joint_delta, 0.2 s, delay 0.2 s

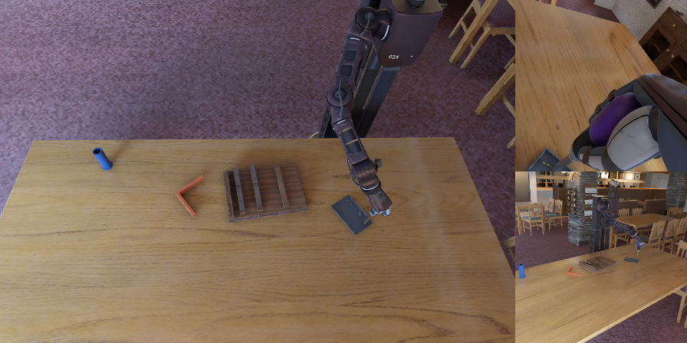R joints 67 26 -68 43 94 -53 -32, 649 -145 155, -9 12 -99, 78 62 1, 22, tips 13 21 105, 19 54 105, 6 57 104, -8 36 47, -18 35 43. Torso joints 729. Base. Camera 1117 -612 1180, -52 4 -85, 4 100 2

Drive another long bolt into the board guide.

R501501500502499499502485t501518495i500494499m500490496r500499500l500499500 B500500500
